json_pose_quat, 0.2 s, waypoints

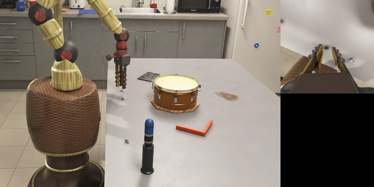R 323 51 46, 1 0 -100, 51 -86 1, 32. Base. Camera 264 -1623 694, 9 92 -39, 100 -8 3
{"arm": {"position": [0.323, 0.051, 0.046], "rotation": [0.002, 0.965, 0.262, 0.005], "gripper": 0.032}, "base": [0.000, 0.000, 0.000]}

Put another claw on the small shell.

{"arm": {"position": [0.322, 0.052, 0.043], "rotation": [-0.001, 0.965, 0.262, 0.005]}}
